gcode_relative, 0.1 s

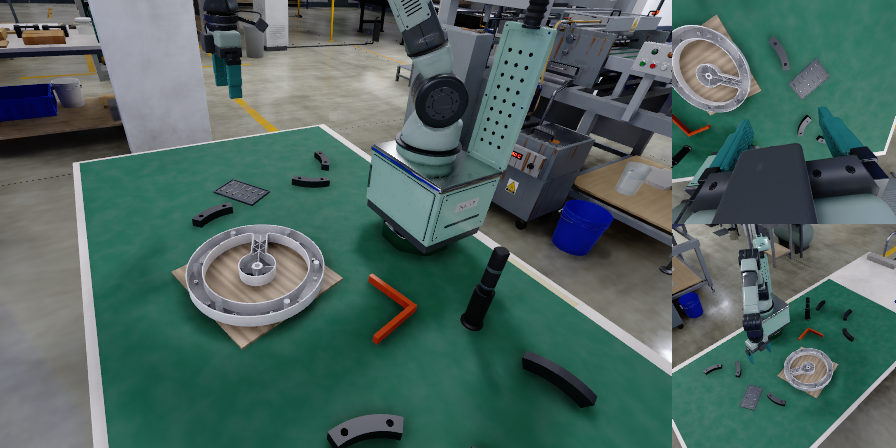R 400 -319 360, 0 0 -100, 0 -100 0, 94. Camera 659 572 616, -45 -68 -58, -85 52 6

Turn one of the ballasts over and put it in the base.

G91 G1 X1.0 Y-0.2 Z-2.0
